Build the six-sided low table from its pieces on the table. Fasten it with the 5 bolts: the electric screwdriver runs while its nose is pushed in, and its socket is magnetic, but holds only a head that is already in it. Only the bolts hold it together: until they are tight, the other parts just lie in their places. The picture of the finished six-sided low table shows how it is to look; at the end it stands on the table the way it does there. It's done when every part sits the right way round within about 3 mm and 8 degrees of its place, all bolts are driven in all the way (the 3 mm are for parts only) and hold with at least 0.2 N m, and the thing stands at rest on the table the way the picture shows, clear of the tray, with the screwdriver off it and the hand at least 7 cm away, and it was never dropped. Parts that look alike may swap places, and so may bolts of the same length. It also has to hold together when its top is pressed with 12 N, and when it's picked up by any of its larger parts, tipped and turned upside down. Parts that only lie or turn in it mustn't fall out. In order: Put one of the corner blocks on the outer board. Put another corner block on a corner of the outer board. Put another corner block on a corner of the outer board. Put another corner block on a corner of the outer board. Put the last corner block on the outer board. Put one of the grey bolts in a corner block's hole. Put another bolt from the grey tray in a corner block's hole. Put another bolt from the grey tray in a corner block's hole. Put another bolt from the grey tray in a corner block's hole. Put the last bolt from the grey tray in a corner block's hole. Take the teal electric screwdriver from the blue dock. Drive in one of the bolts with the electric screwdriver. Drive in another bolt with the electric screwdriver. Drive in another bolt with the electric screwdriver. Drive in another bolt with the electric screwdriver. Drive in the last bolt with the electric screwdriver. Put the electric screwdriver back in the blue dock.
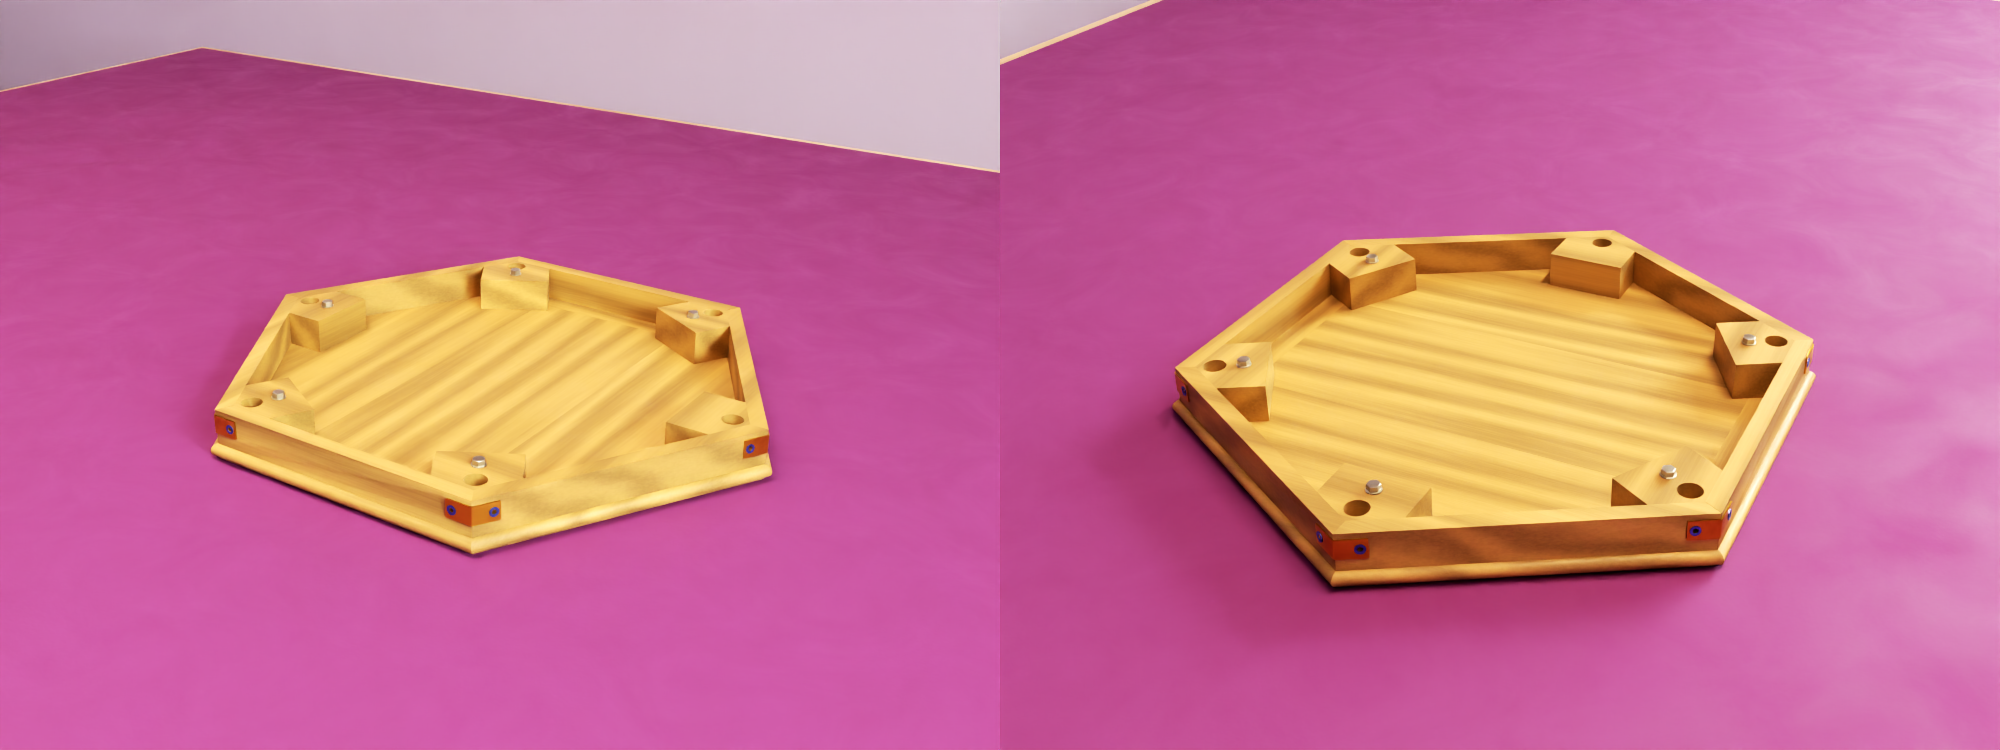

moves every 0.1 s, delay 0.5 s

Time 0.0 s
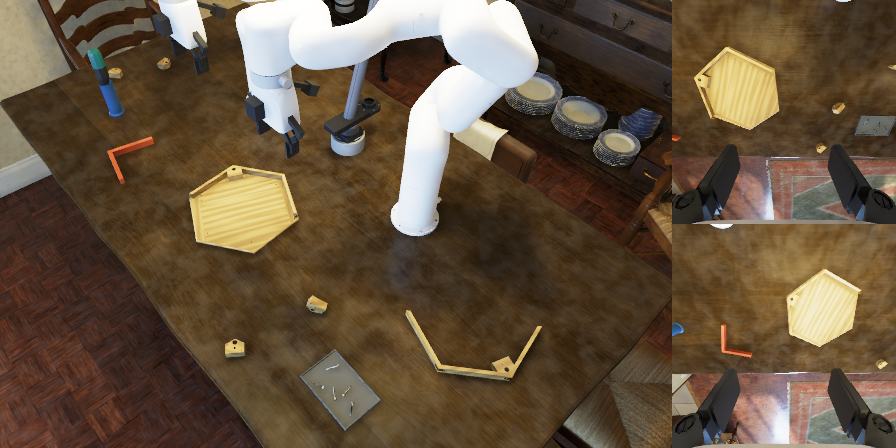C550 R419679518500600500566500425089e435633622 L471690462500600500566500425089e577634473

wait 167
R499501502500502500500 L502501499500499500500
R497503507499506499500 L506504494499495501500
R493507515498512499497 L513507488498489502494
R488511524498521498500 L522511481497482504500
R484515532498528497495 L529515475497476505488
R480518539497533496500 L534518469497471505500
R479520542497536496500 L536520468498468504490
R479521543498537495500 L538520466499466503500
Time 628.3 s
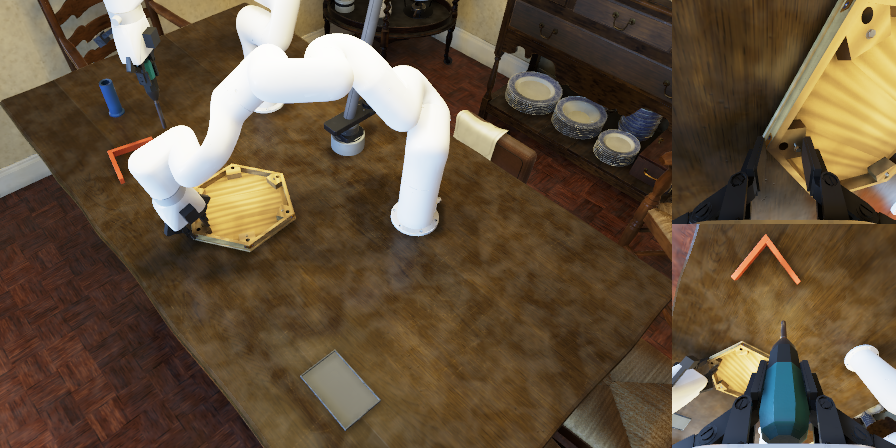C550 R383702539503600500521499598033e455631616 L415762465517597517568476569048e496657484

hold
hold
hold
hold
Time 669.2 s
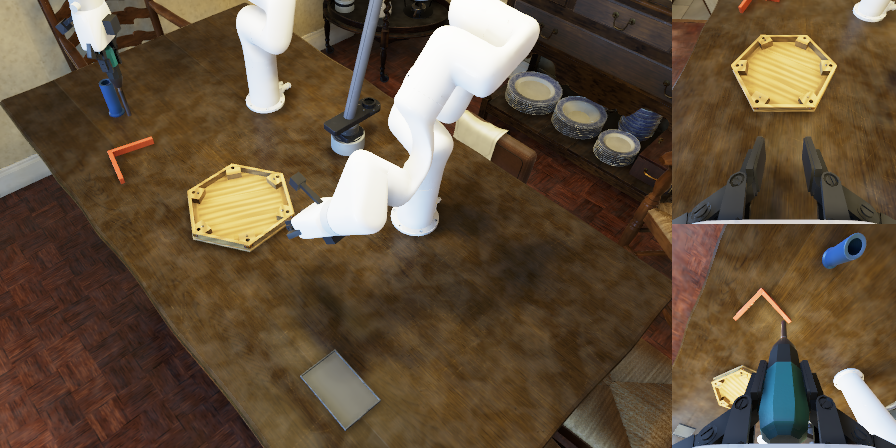C550 R353700555503600499521500598033e444630608 L481733446448568552571500571040e569631482

R471492540
R479499529
R488506518
R495509506
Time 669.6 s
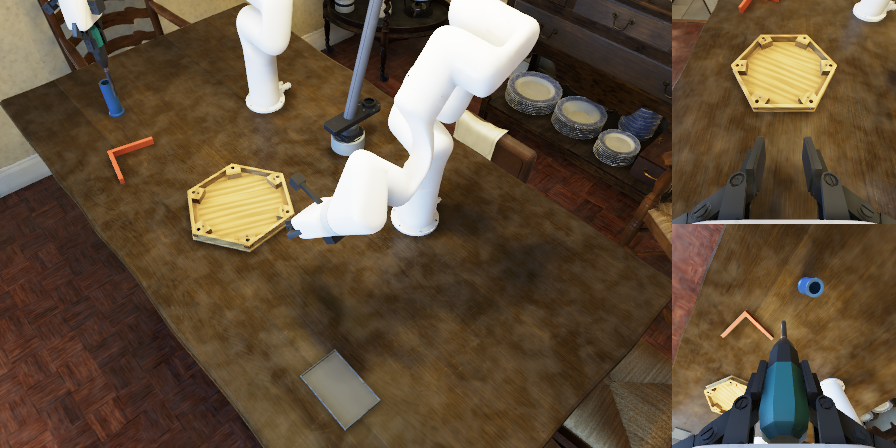C550 R339697574503600499521500598033e438630606 L481733446448568551571500571040e569631482

R498505502
hold
hold
hold
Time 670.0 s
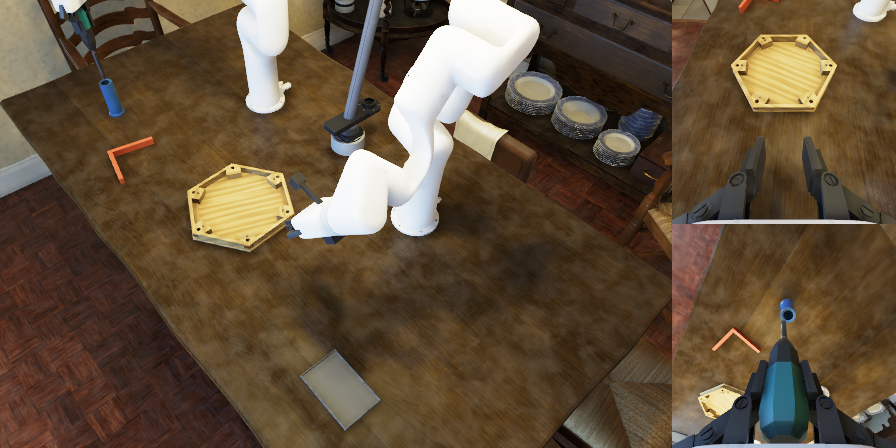C550 R329695588503600499521500598033e433631604 L481733446448568551571500571040e569631482

hold
hold
hold
hold
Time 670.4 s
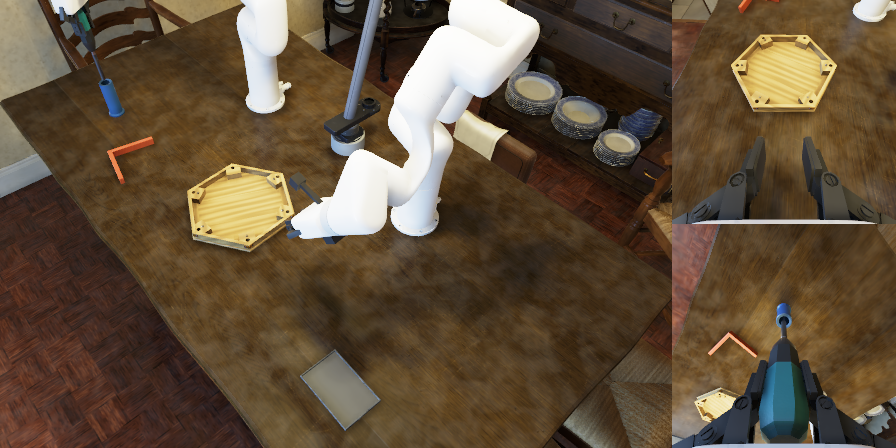C550 R328698589502600500521500598033e432631603 L481733446448568552571500571040e569631482

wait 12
R500506500
R501516499
R501525499
R500528500
R500529500
R500530500
R501528500
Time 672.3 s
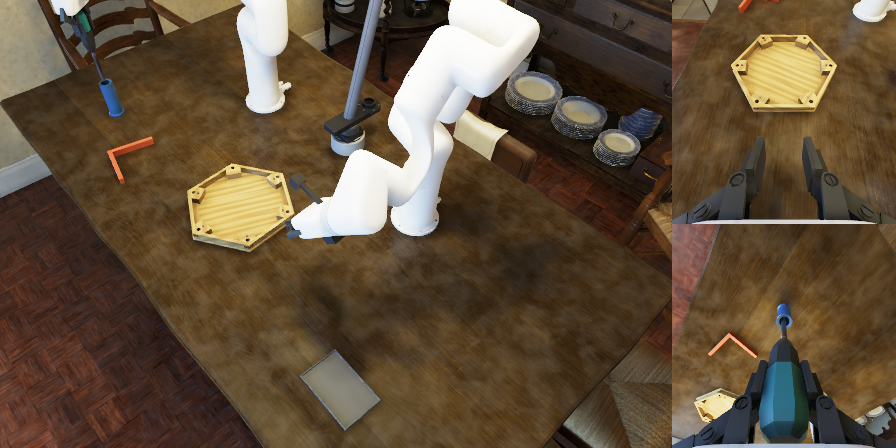C550 R328701589503600500521500598033e432631603 L481733446448568552571500571040e569631482

R501524501
R500520500
R500515500
R500509500
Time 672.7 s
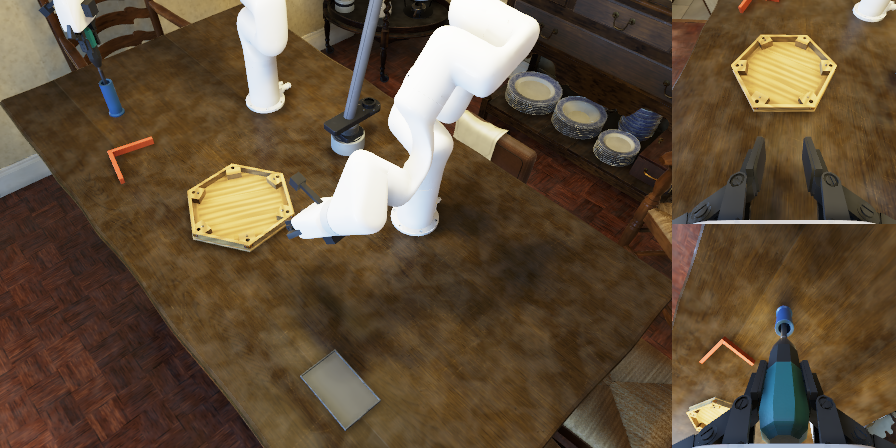C550 R328714589503600500521500598033e431631602 L481733446448568552571500571040e569631482

hold
hold
hold
hold
